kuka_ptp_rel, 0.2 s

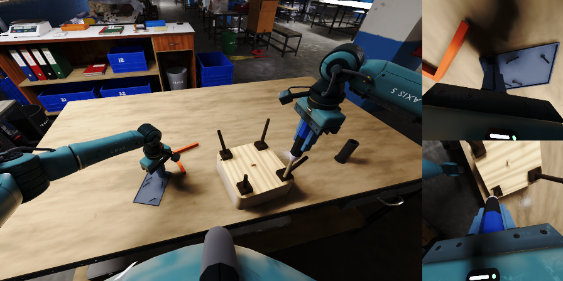R joints 85 49 -76 101 -91 100 -49, 467 -234 262, 0 0 -100, 98 18 0, 32. L joints 63 33 -84 71 -109 74 -82, 524 215 15, 0 0 -100, -86 52 0, 2. Torso joints 418. Base. Head 2 43. Camera 111 3 592, 73 3 -68, 4 -100 0

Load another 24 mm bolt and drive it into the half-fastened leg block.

R: GRIP(0.3)
L: GRIP(4.9)
